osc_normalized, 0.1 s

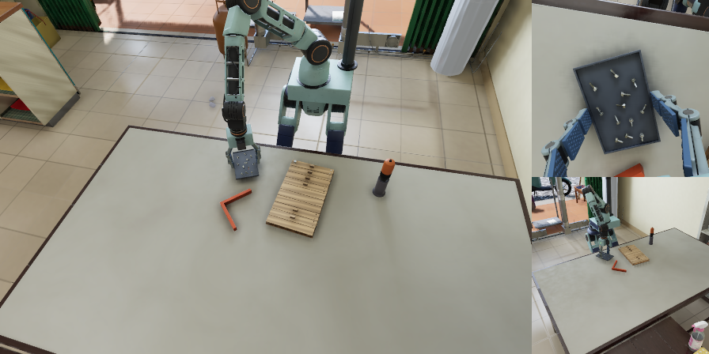R 429 -223 34, 0 0 -100, -38 92 0, 95. Base. Camera 1201 130 1025, -57 -20 -80, -23 97 -8

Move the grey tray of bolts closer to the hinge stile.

[-0.005, 0.008, -0.029, -0.001, 0.000, 0.048, -0.17, 0.000, 0.000, 0.000]
